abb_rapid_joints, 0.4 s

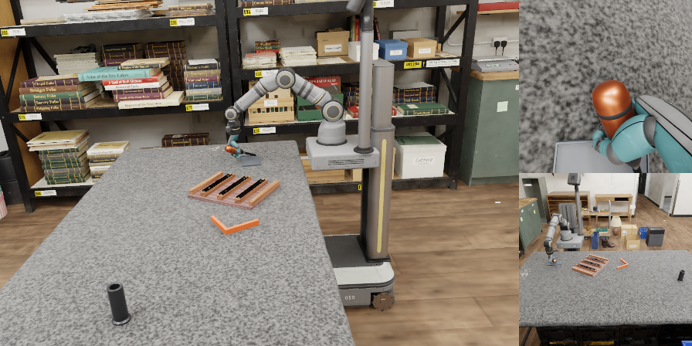R joints 2 46 -7 82 8 53 25, 516 -21 36, -49 38 -78, 64 -45 -62, 0, tips 13 34 102, 18 40 103, 5 36 102. Torso joints 494. Base. Camera 362 2037 743, 3 -93 -36, -100 -1 -6
MoveAbsJ [1.6,45.9,-7.1,82.2,8.2,53.1,24.7], vmax, fine, tool0;
g_MoveTo 0.0;
Set_thumb [12.7,34.4,102.3];
Set_index [17.7,40.3,103.2];
Set_middle [5.1,35.8,101.7];
Set_torso [493.7];
Set_base [0.0,0.0,0.0];

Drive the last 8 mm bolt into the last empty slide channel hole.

MoveAbsJ [1.5,45.4,-7.2,83.0,8.2,52.7,24.6], vmax, fine, tool0;
Set_thumb [10.9,52.4,94.3];
Set_index [15.7,24.7,94.7];
Set_middle [4.2,33.2,100.0];
Set_base [0.1,-0.1,0.0];
